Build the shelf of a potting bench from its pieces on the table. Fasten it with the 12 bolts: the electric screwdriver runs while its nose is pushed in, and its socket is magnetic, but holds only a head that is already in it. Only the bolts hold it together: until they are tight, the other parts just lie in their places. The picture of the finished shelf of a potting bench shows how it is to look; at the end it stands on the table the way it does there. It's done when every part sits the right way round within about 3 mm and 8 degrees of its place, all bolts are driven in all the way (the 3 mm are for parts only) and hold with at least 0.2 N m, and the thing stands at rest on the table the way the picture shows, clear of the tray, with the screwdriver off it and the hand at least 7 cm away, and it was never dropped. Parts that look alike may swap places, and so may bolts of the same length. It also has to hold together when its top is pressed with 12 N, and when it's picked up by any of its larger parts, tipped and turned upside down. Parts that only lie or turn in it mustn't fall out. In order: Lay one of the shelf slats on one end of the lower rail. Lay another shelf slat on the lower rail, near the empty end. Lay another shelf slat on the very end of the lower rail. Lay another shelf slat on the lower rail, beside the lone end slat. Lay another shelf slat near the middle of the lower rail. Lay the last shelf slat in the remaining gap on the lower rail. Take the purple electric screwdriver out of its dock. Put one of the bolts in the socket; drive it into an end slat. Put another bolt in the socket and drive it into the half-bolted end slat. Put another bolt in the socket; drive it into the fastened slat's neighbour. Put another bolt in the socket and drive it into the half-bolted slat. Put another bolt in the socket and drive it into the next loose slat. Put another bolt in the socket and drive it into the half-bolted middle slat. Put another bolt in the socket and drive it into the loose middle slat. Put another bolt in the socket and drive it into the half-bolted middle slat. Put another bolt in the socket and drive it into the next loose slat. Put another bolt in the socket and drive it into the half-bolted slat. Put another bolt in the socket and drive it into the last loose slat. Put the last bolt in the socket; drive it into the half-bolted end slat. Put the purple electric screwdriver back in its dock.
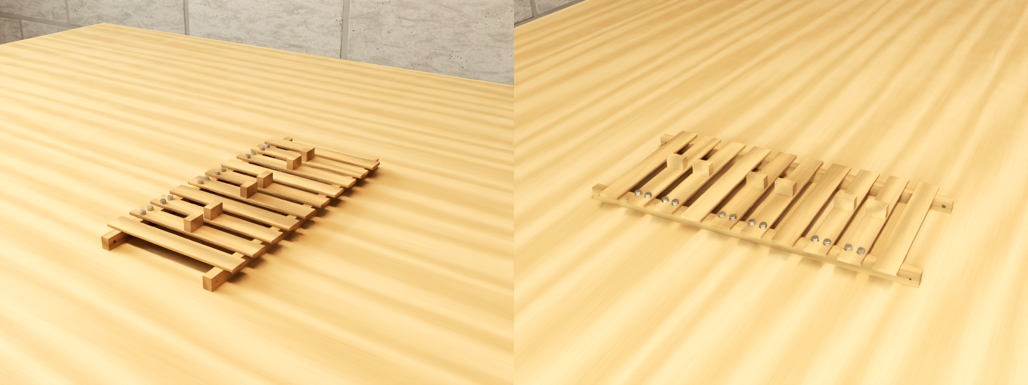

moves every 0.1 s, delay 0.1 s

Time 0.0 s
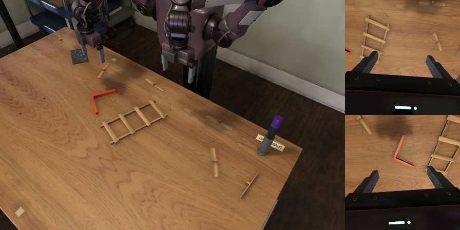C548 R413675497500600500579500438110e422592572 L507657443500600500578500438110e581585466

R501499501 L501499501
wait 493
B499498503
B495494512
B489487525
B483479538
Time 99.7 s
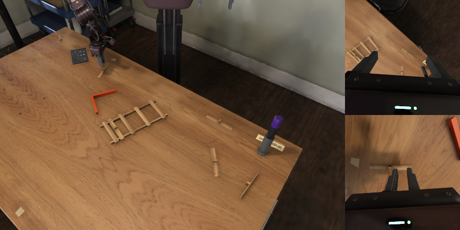C548 R405720545500600499485499401019e367614596 L545621505500600500600500495110e592548566

R492513528501506500500e502494520
R495511517
R498510509500501500500
R500507504500501500500
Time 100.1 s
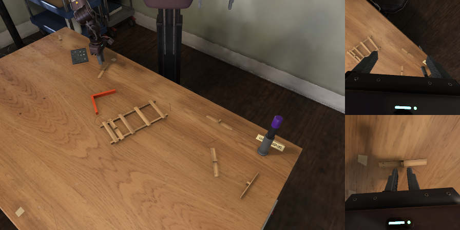C548 R402726555500600500479500402019e368612605 L545621505500600500600500495110e592548566

R501503501
hold
hold
hold
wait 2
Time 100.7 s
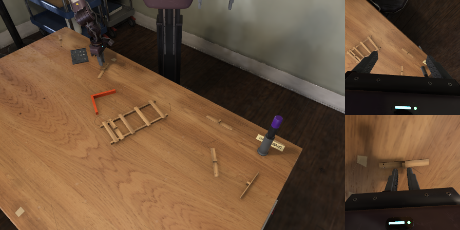C548 R402727555500600500478500402019e368612604 L545621505500600500600500495110e592548566

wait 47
R501501501
R500504501
R500509500
R500514499
R500516499
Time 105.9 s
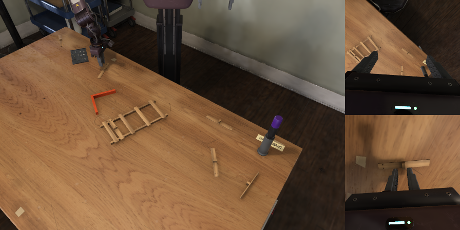C548 R402730555500600500478500402019e368612602 L545621505500600500600500495110e592548566

R501514500
R501511500
R501508501
R501506501
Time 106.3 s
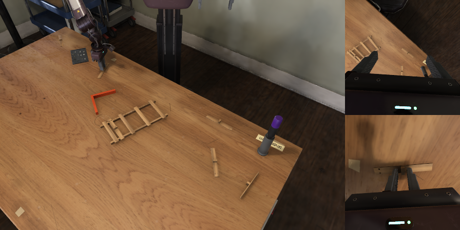C548 R402736555500600500478500402019e367613595 L545621505500600500600500495110e592548566

R501503501
R501501501
hold
hold
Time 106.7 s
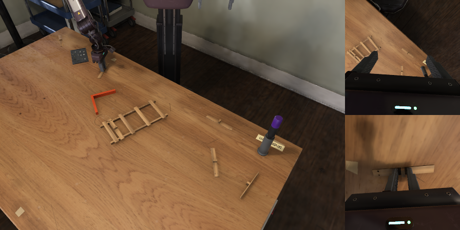C548 R402738555500600500478500402019e367614593 L545621505500600500600500495110e592548566

R500499500499500500480
hold
R501499501
hold
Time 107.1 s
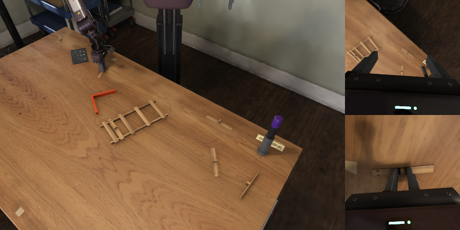C548 R402738555500600499478499402019e367614594 L545621505500600500600500495110e592548566

hold
hold
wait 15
R501497501
R501493501
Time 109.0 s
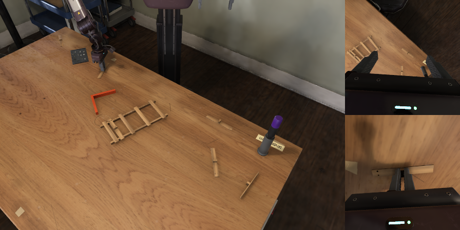C548 R402738555500600499478499402006e367614594 L545621505500600500600500495110e592548566

R503485497
R507478493500498500500
R515478484501495500500
R525482473501492500500
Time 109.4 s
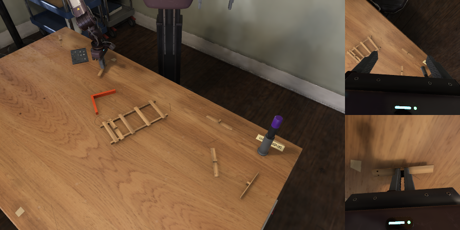C548 R404731552500600499480499402006e367613597 L545621505500600500600500495110e592548566

R531486465500490500500
R532490462500490500500e506509449
R532492462500490500500
R532494463500490500500
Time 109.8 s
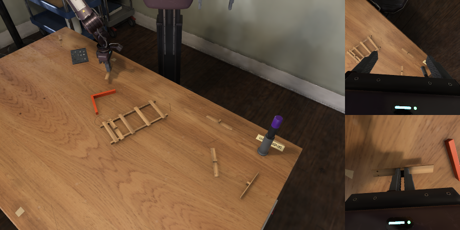C548 R417726536501600500495500400006e368615579 L545621504500600500600500495110e592548566

R532495461499490500500
R532496462499490500500
R531496463500490501500
R531497462500490500500
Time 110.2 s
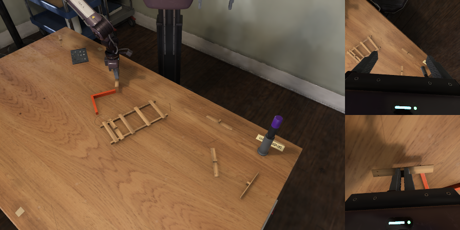C548 R430724519501600499510499401006e375618558 L545621505500600500600500495110e592549566

R531498462500489500500
R531498463499489500500
R531498463499490500500e534498465
R531498463500490500500
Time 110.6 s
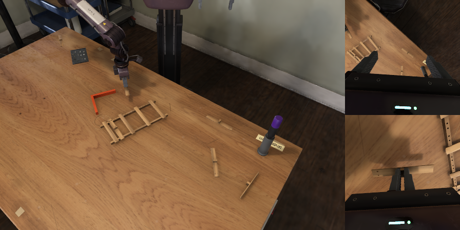C548 R444724502500600500526500403006e387620540 L545621505500600500600500495110e592549566

R531498462500490500500
R531499462499490500500
R531500462499490500500
R531501463499489500500
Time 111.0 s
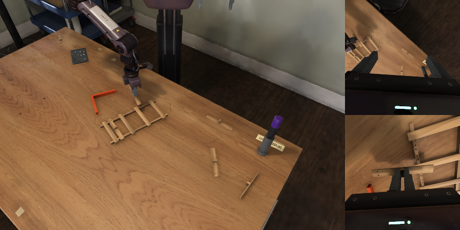C548 R457723484500600500541500409006e404620527 L545621505500600500600500495110e592549566

R528502466499490500500
R524503470499492500500
R518505477500494500500
R513509485500495500500e531505495
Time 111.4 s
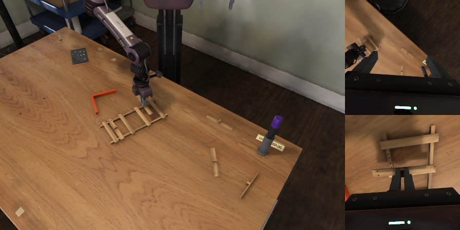C548 R469725469500600500553500415006e422621519 L545621505500600500600500495110e593549566

R507510491
R502507496e513501499
R499505500
hold
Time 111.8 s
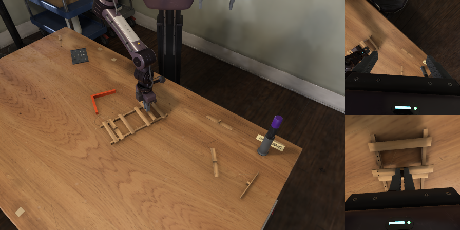C548 R472729466500600500556500417006e432622517 L546621505500600500600500495110e592549567

hold
hold
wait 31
R499500502
R499501502
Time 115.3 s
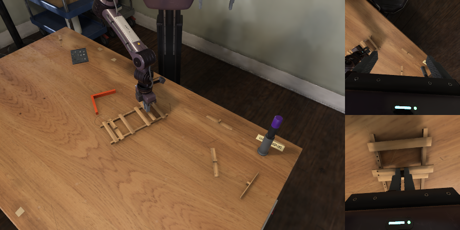C548 R472729466500600500556500417006e432623517 L545621505500600500600500495110e592549567

R499504502499500500500
R498507502499500501500
R498508502499500501500
R499507501
